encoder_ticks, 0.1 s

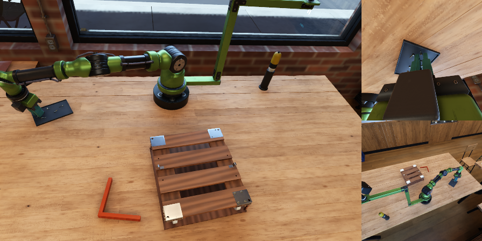R joints 62 76 -50 37 4 104 -95, 97 -566 22, -21 11 -97, -44 -90 0, 9. Camera 837 -120 778, -66 14 -74, 12 99 8
2757,2917,1475,2465,2097,3227,967,9

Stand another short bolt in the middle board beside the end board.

2759,2922,1476,2462,2100,3224,975,10
